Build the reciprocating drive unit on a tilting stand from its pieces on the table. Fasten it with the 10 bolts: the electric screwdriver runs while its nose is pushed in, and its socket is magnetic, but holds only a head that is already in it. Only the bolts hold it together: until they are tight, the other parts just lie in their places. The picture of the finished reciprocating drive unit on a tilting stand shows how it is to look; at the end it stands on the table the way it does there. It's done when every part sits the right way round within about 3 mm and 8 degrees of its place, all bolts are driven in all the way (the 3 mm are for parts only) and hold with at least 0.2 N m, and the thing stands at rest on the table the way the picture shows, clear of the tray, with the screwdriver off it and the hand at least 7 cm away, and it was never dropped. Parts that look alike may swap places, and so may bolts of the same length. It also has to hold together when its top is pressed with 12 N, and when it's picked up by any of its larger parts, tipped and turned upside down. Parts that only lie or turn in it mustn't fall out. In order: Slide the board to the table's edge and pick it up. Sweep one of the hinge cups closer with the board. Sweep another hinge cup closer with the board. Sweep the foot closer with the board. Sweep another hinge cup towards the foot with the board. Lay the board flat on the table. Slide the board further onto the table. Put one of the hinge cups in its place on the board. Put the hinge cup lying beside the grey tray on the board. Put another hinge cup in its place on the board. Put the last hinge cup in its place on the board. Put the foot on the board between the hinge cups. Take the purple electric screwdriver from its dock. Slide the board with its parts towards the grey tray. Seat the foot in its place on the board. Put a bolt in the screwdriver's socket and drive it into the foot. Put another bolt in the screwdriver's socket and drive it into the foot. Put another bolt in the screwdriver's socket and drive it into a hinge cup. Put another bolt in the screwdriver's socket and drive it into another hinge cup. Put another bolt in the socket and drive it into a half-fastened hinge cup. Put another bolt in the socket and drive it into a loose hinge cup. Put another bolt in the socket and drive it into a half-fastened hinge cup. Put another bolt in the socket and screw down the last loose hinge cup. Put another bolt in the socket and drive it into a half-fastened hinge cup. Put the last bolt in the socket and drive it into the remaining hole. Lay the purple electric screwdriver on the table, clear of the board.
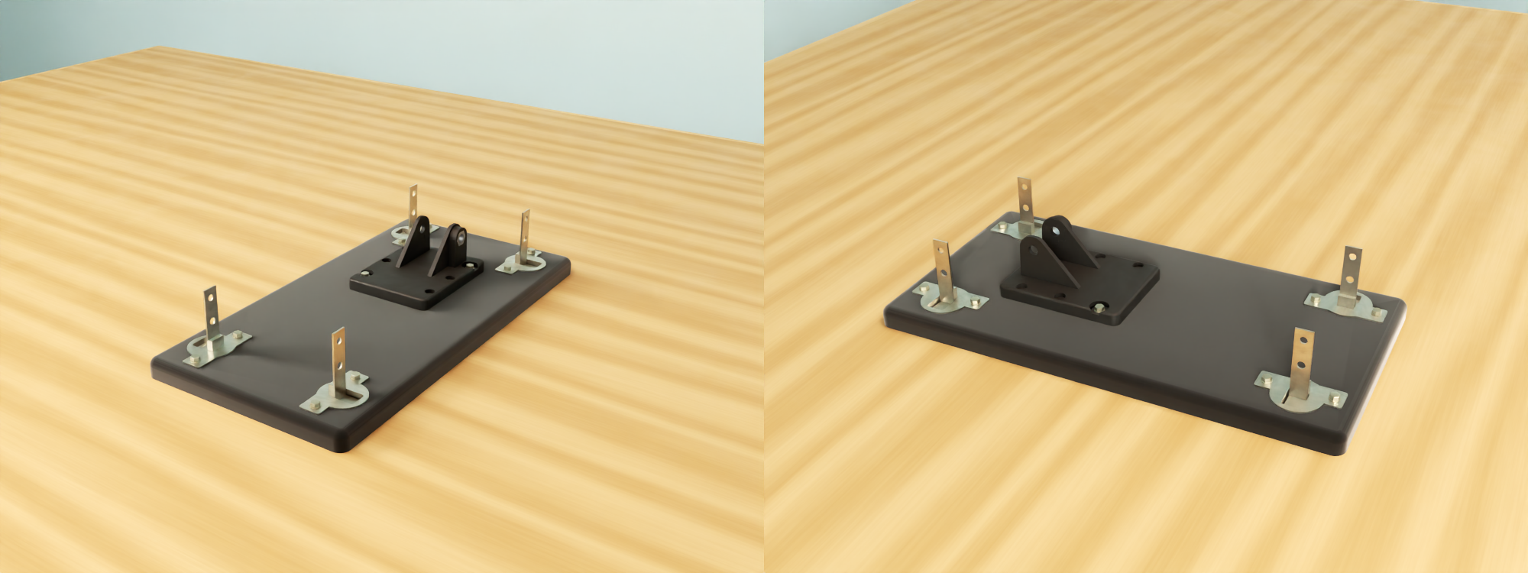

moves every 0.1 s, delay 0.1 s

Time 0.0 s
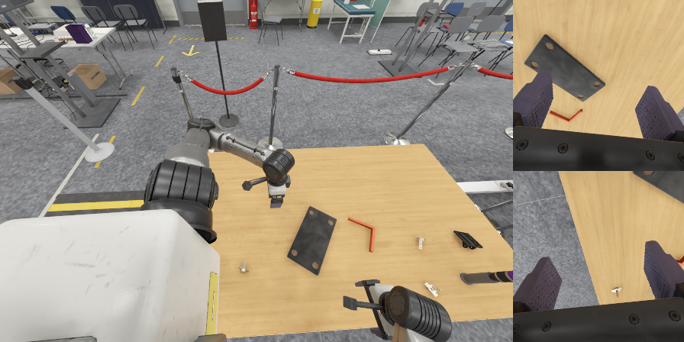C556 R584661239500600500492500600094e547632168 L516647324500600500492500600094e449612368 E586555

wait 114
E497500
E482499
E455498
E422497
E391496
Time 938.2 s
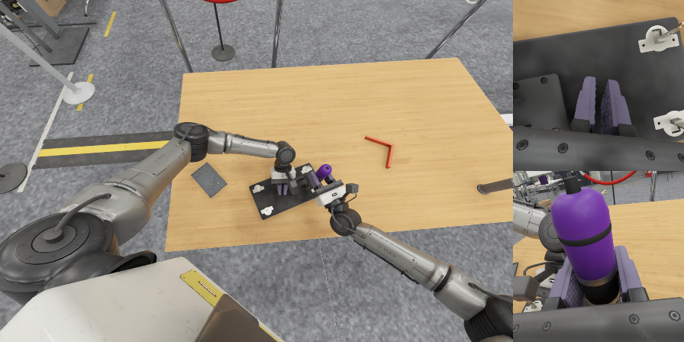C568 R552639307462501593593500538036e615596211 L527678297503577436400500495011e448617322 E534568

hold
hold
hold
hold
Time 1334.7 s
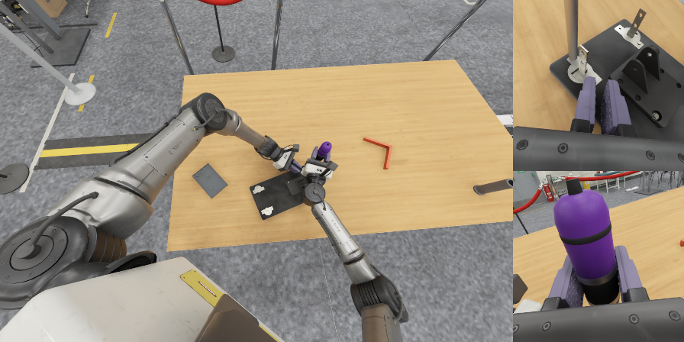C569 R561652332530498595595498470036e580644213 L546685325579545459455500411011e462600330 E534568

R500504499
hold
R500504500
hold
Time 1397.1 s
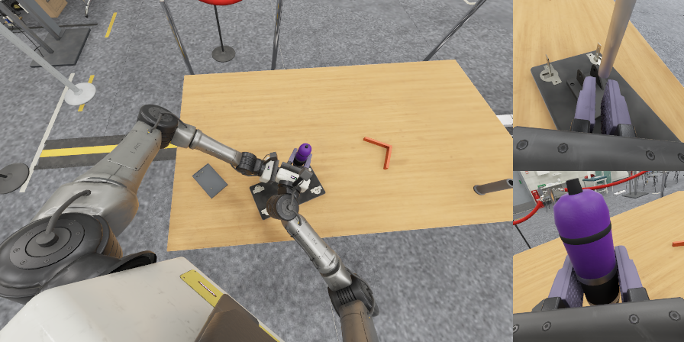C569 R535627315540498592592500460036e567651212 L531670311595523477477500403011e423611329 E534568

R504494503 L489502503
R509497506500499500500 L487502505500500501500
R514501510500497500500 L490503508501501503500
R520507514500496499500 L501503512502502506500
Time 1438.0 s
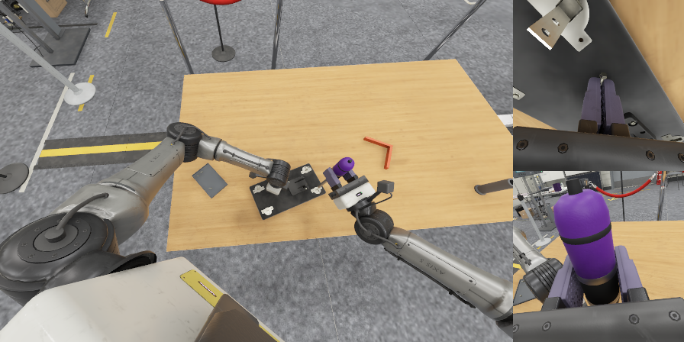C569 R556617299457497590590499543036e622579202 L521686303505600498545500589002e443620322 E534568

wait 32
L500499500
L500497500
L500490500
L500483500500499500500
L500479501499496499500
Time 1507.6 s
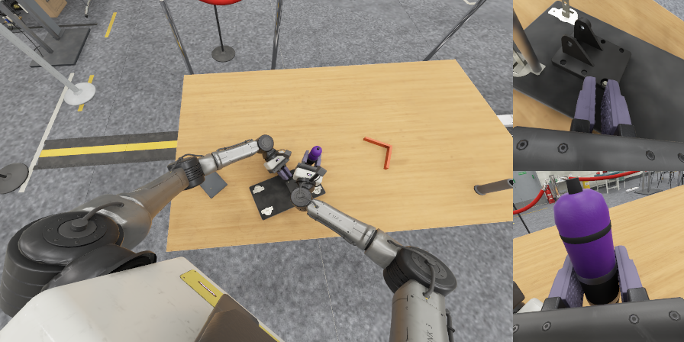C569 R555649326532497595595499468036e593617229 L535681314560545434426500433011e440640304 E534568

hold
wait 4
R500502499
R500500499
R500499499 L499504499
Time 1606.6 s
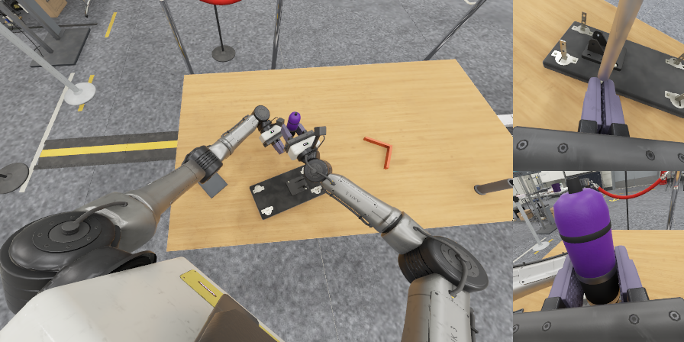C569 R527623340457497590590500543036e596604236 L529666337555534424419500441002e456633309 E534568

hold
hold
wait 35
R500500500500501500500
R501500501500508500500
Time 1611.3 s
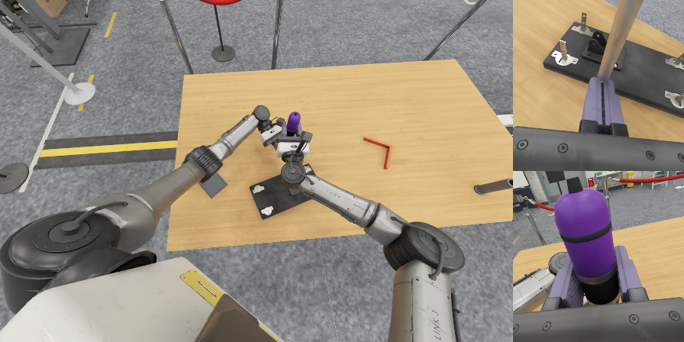C569 R527626343506498600600499494036e587608245 L527669338556534424420500441000e454636310 E534568

R503499500501519501500
R502499500501519500500
R499499500500496500500 L500500500
hold
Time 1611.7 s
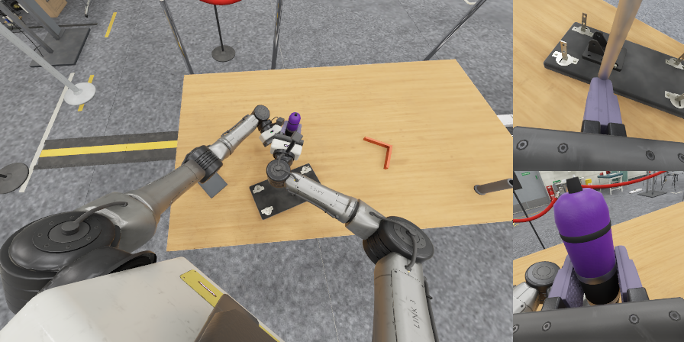C569 R528627342525498597597499475036e581612248 L526669339556534424420499440000e454636310 E534568

hold
hold
hold
L499500501
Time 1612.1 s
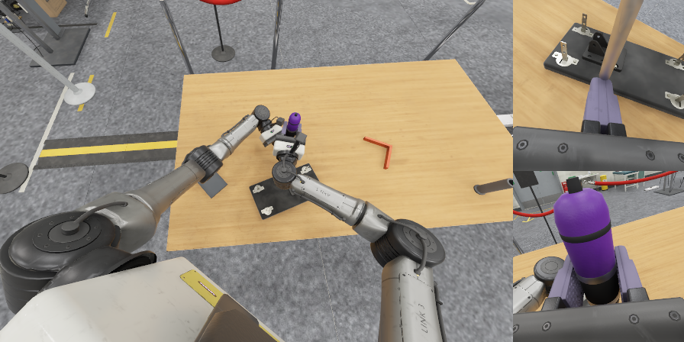C569 R528627342520498598598499480036e582611247 L526669339556534424420500440000e454636310 E534568

hold
R501499501
hold
hold
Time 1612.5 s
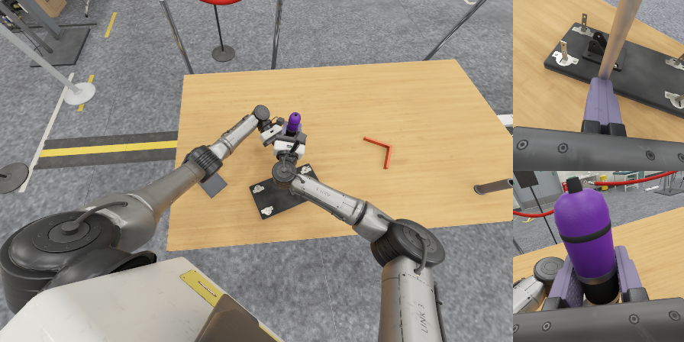C569 R528627342520498598598499480036e582611247 L526669339556534424420500440000e454636310 E534568

hold
hold
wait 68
R500498500 L500500501500500500514
R500495500 L499500502500500500511
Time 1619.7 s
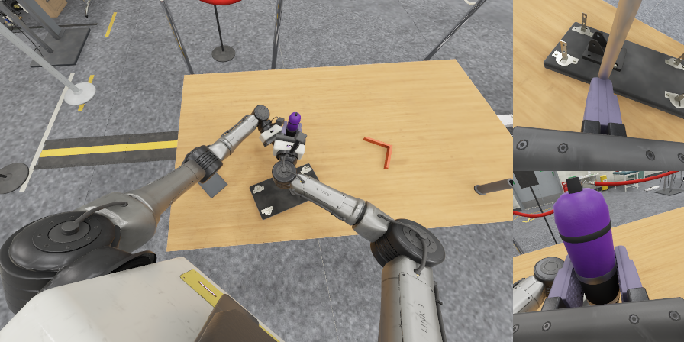C569 R528626342520498598598499480036e582611247 L527669339556534424420500440000e454636310 E534568

R500492500 L498501502
R500491501 L498501503
R500492501 L498501503
R500495500
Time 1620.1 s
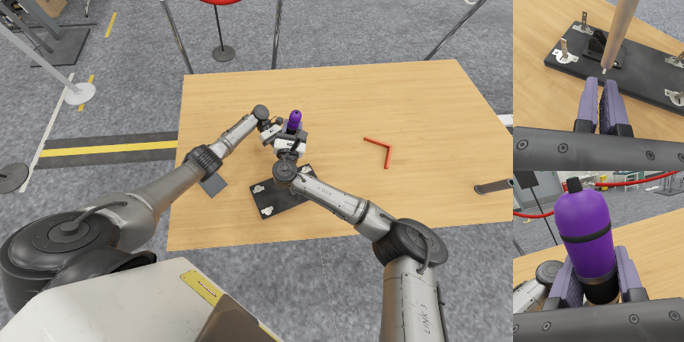C569 R531620341521498598598499479036e585607245 L528666338555534424419500441011e456632309 E534568

R500498500
hold
hold
hold
hold
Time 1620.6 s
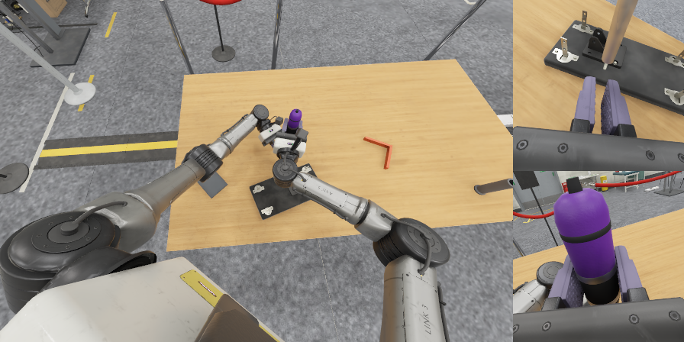C569 R531620341521498598598499479036e585606245 L528666338555534424419500441011e456632309 E534568

hold
hold
hold
hold
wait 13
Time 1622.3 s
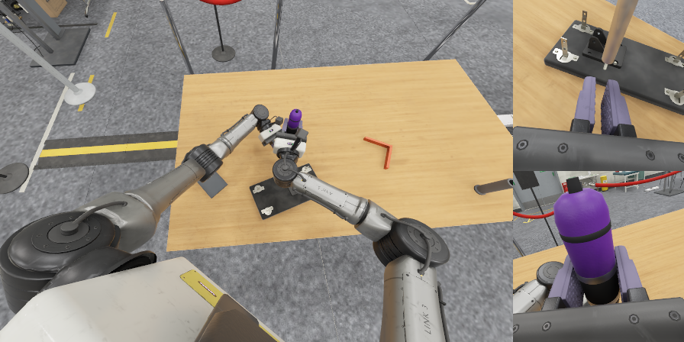C569 R528623342520498598598499480036e583610247 L526669340556534424420500440011e454635310 E534568

hold
hold
hold
hold
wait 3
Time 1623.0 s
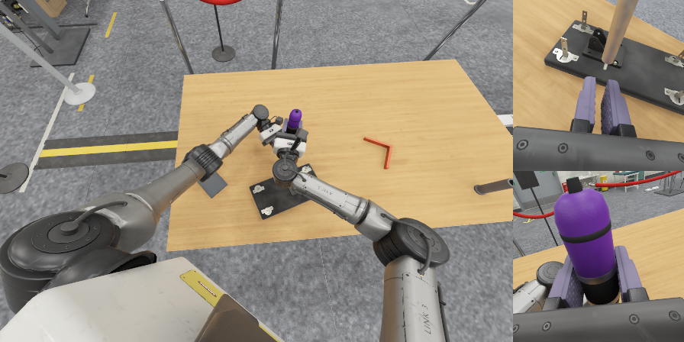C569 R528623342520498598598499480036e583610247 L526669340556534424420500440011e454635310 E534568

hold
hold
hold
hold
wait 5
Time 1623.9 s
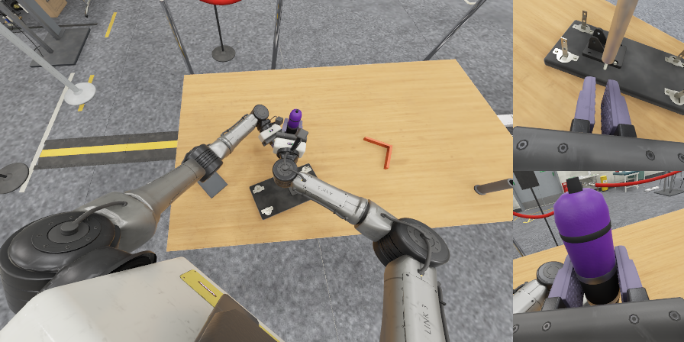C569 R528623342520498598598499480036e583610247 L526669340556534424420500440011e454635310 E534568

hold
hold
hold
hold
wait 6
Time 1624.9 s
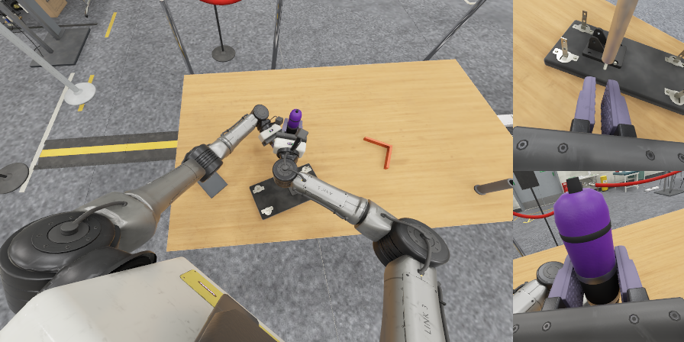C569 R528623342520498598598499480036e583610247 L526669340556534424420500440011e454635310 E534568

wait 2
R499499499 L499500502
R496500495500499500500 L497500504
R490502490500498500500 L494501504
R483505484500496500500 L491502501501501501500
R477507476501495500500e499507497 L489504492502501501500
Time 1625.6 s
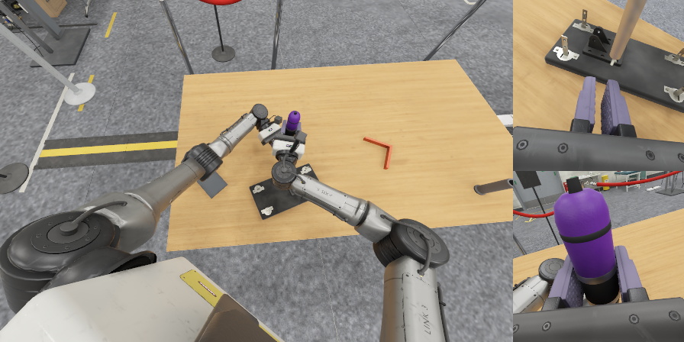C569 R526623340519498598598499481036e583611247 L524669341556534424420500440011e454635311 E534568

R473508470501495500500 L488504479503501502500
R471508468500494500500 L487505466503502502500
R471509467500494500500 L487504458504503503500
R472510469500494500500e495512495 L489504456504503503500
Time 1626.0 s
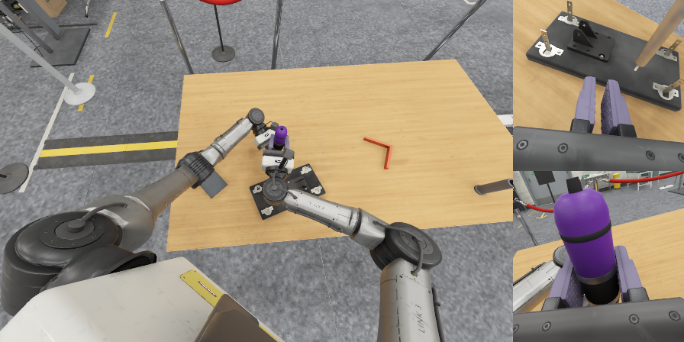C569 R516624325510498599599499490036e584613242 L521668329552540424418500443011e443642301 E534568

R473509468501494501500 L490504458503503502500
R472508469501494500500 L492508465502502502500
R474508472500495500500e491511498 L494514475502501501500
R478510477500495500500 L495518485501501501500
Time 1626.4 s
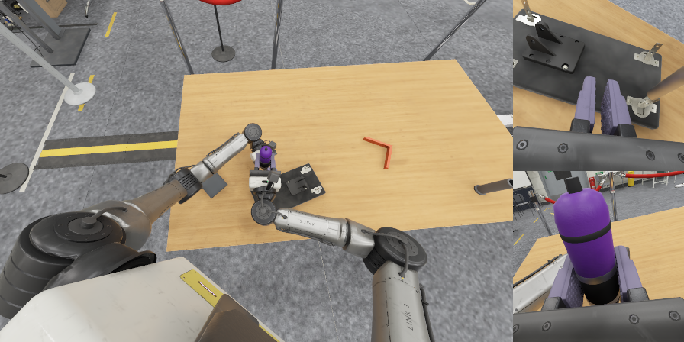C569 R502632312501497600600499499036e579622242 L515674313549545425416500445011e432652293 E534568

R484514483 L498521494
R490517490500498500500 L500520499
R495519495 L500516500
R498520498 L500511500
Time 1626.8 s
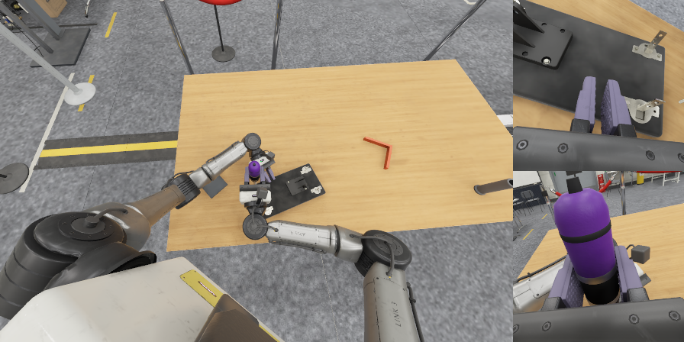C569 R496638306496497600600500504036e576627240 L514683311548546425416499446011e432653291 E534568

R500519499 L500507500
R500515500e498504499 L500504500
R500510500
R500504500
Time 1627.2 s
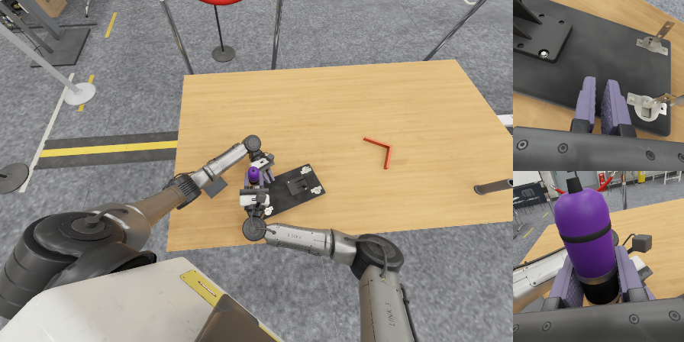C569 R495645305496497600600500504036e575629239 L514685311548546425416500446011e433653291 E534568

hold
R500500500
hold
hold
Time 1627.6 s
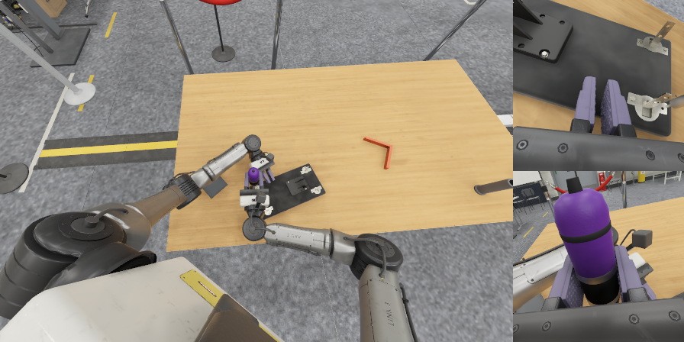C569 R497643304497497600600500503036e576626237 L516681309547546425415500447011e434650290 E534568

hold
hold
hold
hold
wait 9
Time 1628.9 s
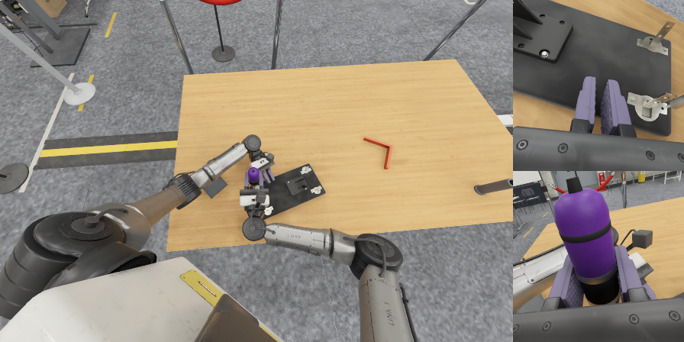C569 R497643304497497600600500503036e576626237 L516681309547546425415500447011e434650290 E534568

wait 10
R500501500
R500503500
R500504500
hold
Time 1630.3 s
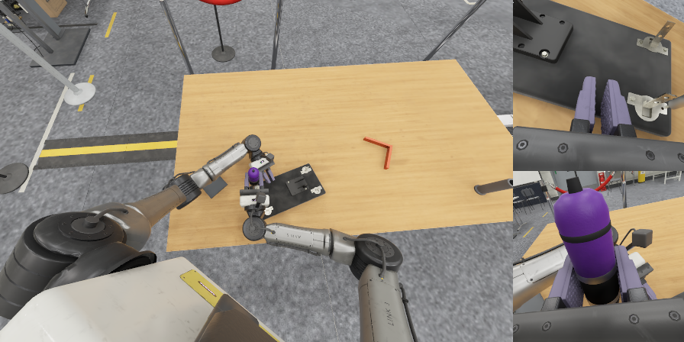C569 R498644304497497600600500503036e576626237 L516681309547546425415500447011e434650290 E534568

R500501500
R500501500
R500501500
R500501499
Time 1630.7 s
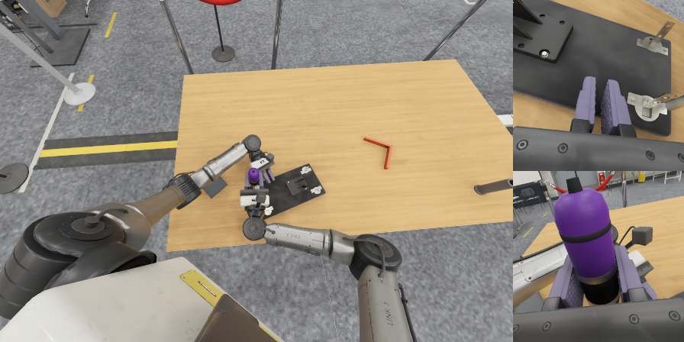C569 R498645304497497600600500503036e576627236 L516681309547546425415500447011e434650290 E534568

R500502499
R500503500
R500499500 L500500499500500500500
hold
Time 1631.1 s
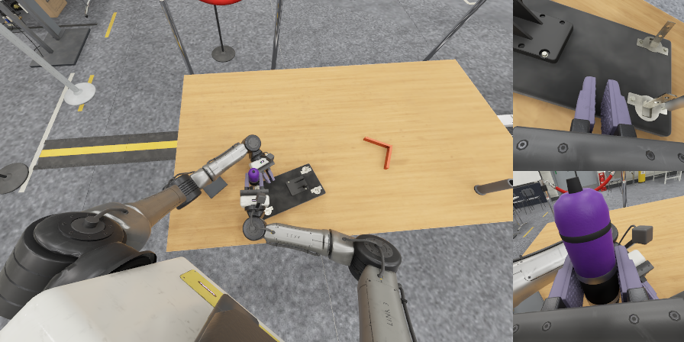C569 R498645304497497600600499503036e576627236 L516681309547546425415500447011e434650290 E534568

hold
hold
L500500501
hold
R500500500
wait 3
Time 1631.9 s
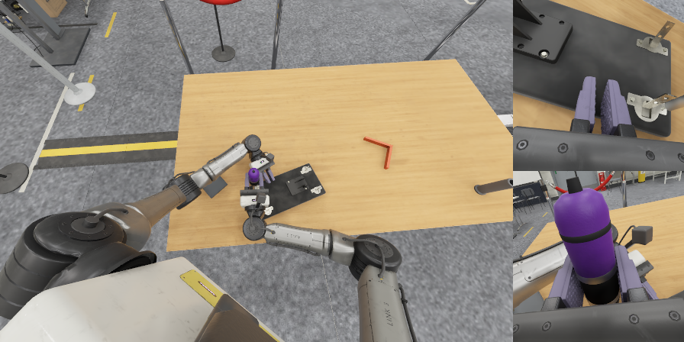C569 R498645304497497600600500503036e576627236 L516681309547546425415500447011e434650290 E534568

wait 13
R500499500
hold
hold
hold
hold
hold
hold
hold
R500501500
hold
R499501500
R499501500
R500501500
